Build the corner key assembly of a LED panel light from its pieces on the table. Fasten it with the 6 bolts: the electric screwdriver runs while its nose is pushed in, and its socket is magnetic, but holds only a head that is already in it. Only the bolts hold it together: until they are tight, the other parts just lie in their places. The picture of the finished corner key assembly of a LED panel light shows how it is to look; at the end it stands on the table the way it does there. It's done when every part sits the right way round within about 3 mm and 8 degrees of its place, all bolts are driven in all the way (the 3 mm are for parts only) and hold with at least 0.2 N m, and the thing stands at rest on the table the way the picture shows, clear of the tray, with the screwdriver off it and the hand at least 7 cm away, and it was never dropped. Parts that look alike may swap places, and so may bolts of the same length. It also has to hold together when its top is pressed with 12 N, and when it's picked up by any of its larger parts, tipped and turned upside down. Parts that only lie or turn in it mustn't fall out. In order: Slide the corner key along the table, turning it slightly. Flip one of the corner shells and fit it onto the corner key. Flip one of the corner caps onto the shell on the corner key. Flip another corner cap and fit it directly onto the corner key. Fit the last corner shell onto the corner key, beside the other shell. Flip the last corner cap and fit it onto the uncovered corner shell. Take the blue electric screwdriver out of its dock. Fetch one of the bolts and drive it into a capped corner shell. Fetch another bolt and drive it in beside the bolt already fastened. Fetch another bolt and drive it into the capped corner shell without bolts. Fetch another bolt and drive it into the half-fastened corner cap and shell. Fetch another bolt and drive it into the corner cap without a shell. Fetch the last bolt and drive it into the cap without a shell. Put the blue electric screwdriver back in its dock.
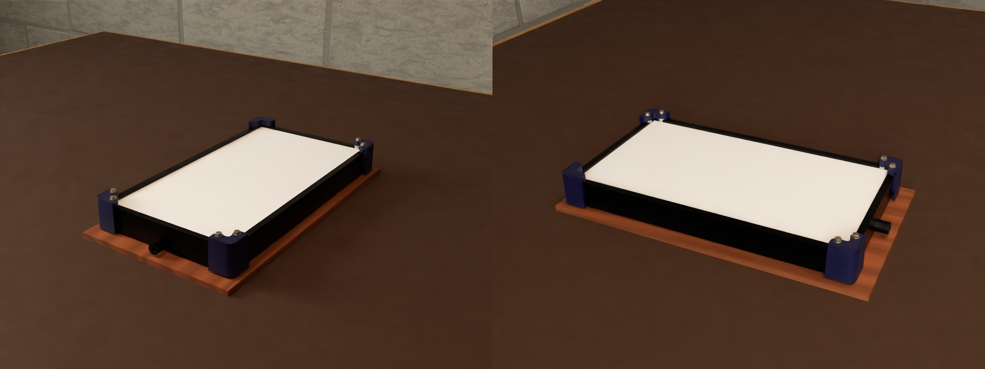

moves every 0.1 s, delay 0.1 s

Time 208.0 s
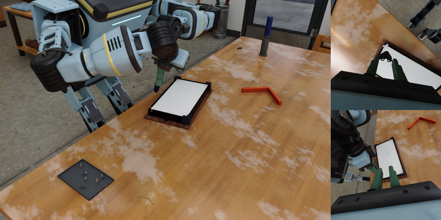C532 R507604474520569570588518457018e422586434 L492632495484597479512523597036e547588569

L487509490509484498500
L487509490508483497500
L486509491508483496500
L486511491508484496500e478496478
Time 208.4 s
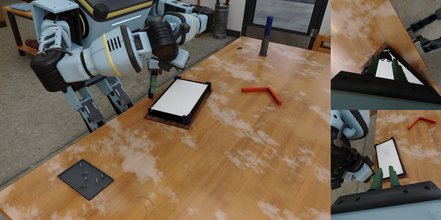C532 R507604474520569570588518457018e422586434 L485637491493599491485508598036e536587556

L488514492506485496500
L491517494505487497500
L495519496504491498500
L499518498502495499500
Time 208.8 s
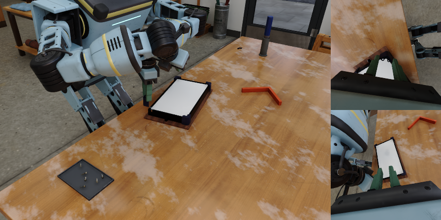C532 R507604474520569570588518457018e422586434 L481643488499600499467501594036e530588550

L501515499
L501511500
L501507501
L501505501
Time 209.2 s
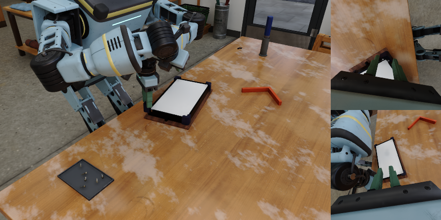C532 R507604474520569570588518457018e422586434 L482649488499600500464500593036e528591550

L500504500
L500503500
hold
hold
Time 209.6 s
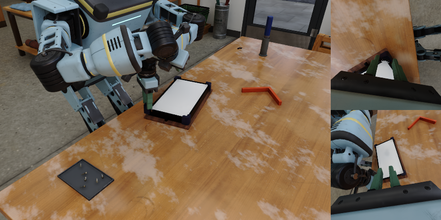C532 R507604474520569570588518457018e422586434 L482650488499600499465500594036e528592550

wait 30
L501501500
L503504502
L505508504
L506508504
L505506502
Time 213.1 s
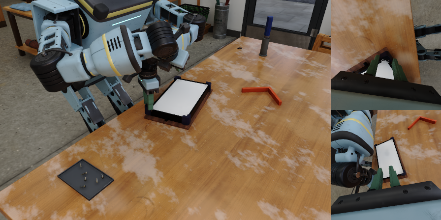C532 R507604474520569570588518457018e422586434 L483653489499600499465500594036e530594551

L504504501
L503502501
L503501501
hold
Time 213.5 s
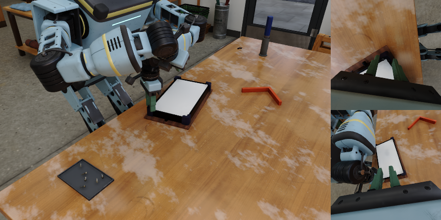C532 R507604474520569570588518457018e422586434 L485654490499600499465500594036e531595552

hold
L501500500501500499511
hold
L501500500500500500500
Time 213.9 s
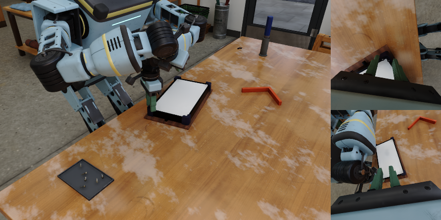C532 R507604474520569570588518457018e422586434 L485654490500600500465500594047e531594552

hold
hold
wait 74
L500499501
L500492501e501492500
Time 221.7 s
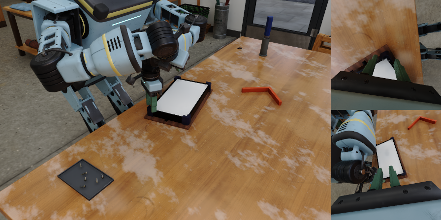C532 R507604474520569570588518457018e422586434 L485654490499600500465500594047e531594552

L501484500
L500480500
L500480500
L500483500
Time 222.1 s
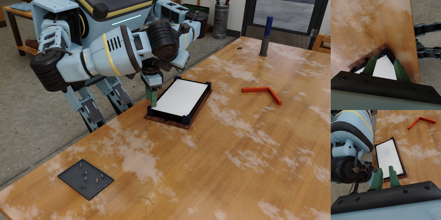C532 R507604474520569570588518457018e422586434 L485647490499600500465500594047e531591552

L500489500
L500495500
hold
hold
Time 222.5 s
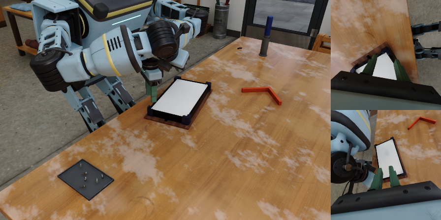C532 R507604474520569570588518457018e422586434 L486643490499600500465500594047e532588552

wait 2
B500503500
B500508500
B500515500
B500521500
B500526500
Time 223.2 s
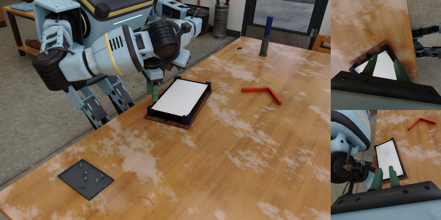C532 R509604477520569570588518457018e424586437 L487643492499600500465500594047e534588555

B500529500
B500532500
B500534500
B500535500
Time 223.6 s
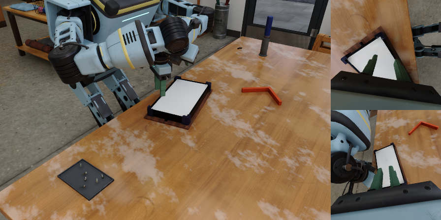C532 R517604487520569570588518457018e431586447 L495643503499600500465500594047e541588565

B500534500
B501531500
B501527499
B500523499
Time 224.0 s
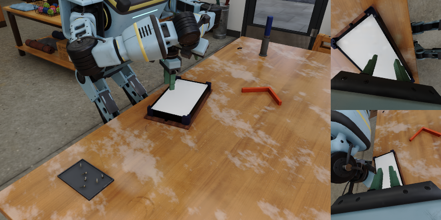C532 R526603499520569570588518457018e441586459 L504643515499600500465500594047e550588577

B500519500
B500513500
R500500499 B500506500
hold
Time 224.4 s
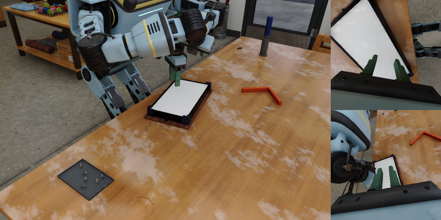C532 R531603506520569570588518456018e446586466 L510643522499600500465500594047e556588584

hold
hold
hold
hold
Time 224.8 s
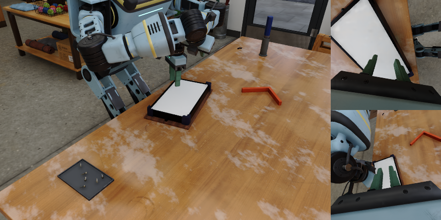C532 R531603505520569570588518457018e446586466 L509643521499600500465500594047e556588583

hold
hold
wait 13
L501500501500500500497
L505500507
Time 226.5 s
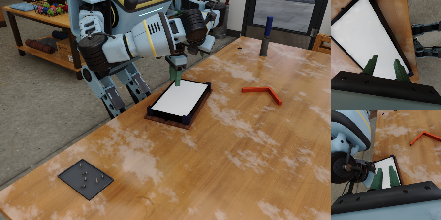C532 R531603506520569570588518457018e446586466 L510643521499600500465500594047e556588583

L509501514
L514501521500500500497
L519501527
L524500533500500500497
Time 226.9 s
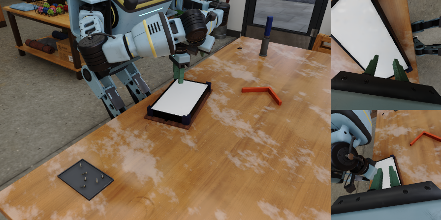C532 R531603506520569570588518457018e446586466 L514643528500600499465500594041e561589588

L526501538e528499536
L528501541501500500497
L529502542
L529503542501500500497
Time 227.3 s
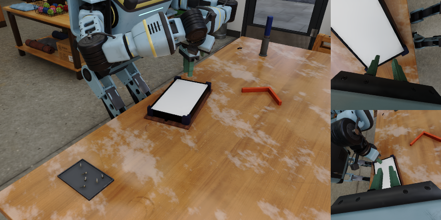C532 R531603506520569570588518457018e446586466 L526644545500600499465501594035e573589604

L529502542e521498548
L529501542500501500497
L529501542
L529501542501500500497
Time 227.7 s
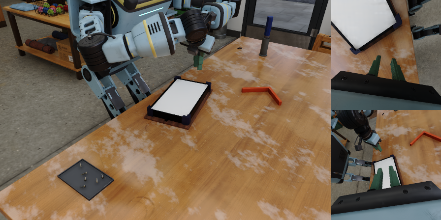C532 R531603506520569570588518457018e446586466 L541645566500600499466501594029e584589631

L529501542e506496554
L529501543
L529501543
L529502542
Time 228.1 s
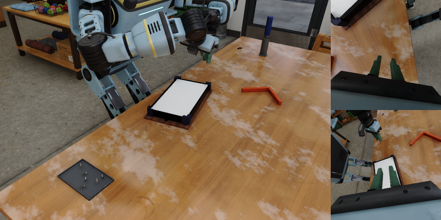C532 R531603506520569570588518456018e446586466 L554645585500600499465501594026e585588656

L529501542
L529501542500500500503
L529501541
L529501542500500500497
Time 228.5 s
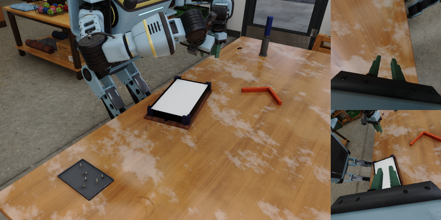C532 R531603506520569570588518457018e446586466 L566646601500600499465501594029e581587674

L529502543
L529502542
L530500542
L530500542
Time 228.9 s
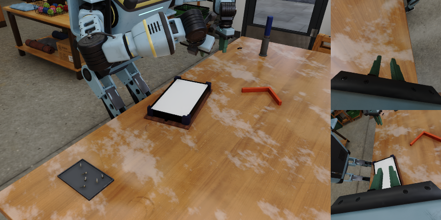C532 R531603506520569570588518457018e446586466 L580646622500600499466501594026e568585699

L530501543
L530501544501500500503
L530501543
L530501542500500500497e482499516
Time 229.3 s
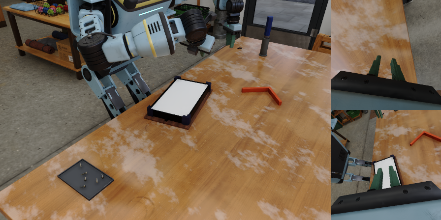C532 R531603506520569570588518457018e446586466 L592646639500600499466500594029e560583707

L529501542
L529501542
L529502541
L525504537
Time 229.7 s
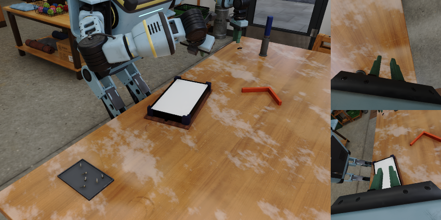C532 R531603506520569570588518457018e446586466 L605647658500600499466501594025e554582713

L521505532
L516505524
L512506517
L507507510
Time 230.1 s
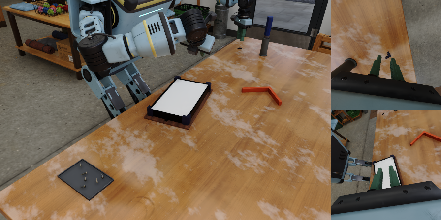C532 R531603506520569570588518457018e446586466 L614649670500600499466501594025e552581714

L503507505
L502506502
L501505500
L500504500
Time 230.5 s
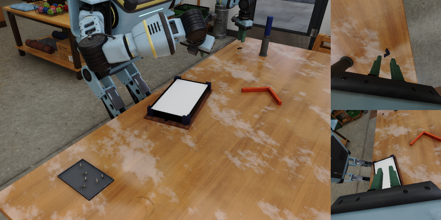C532 R531603506520569570588518457018e446586466 L616652672500600499466501594025e553581714

hold
L500501500
hold
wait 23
L499506500500501500500
